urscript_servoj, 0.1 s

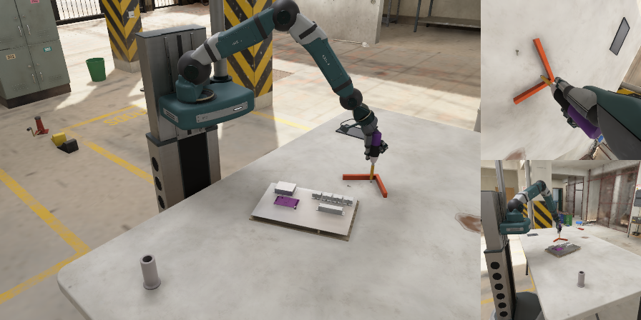R joints -49 55 92 -4 -107, 521 483 140, 85 11 -52, -46 63 -62, 0, tips 71 93 78, 22 51 86, 5 42 73. Torso joints 716. Base. Camera 1281 -623 815, -74 48 -48, 56 83 -4
servoj([-0.8628, 0.9594, 1.5980, -0.0780, -1.8731])
rq_move(255)
set_thumb([0.071, 0.093, 0.078])
set_index([0.022, 0.051, 0.086])
set_middle([0.005, 0.042, 0.073])
set_torso([0.716])
set_base([0.000, 0.000, 0.0000])

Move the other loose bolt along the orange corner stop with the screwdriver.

servoj([-0.8648, 0.9593, 1.5971, -0.0741, -1.8698])
set_thumb([0.065, 0.095, 0.079])
set_index([0.022, 0.048, 0.080])
set_middle([0.005, 0.044, 0.067])
set_base([0.000, 0.000, 0.0005])
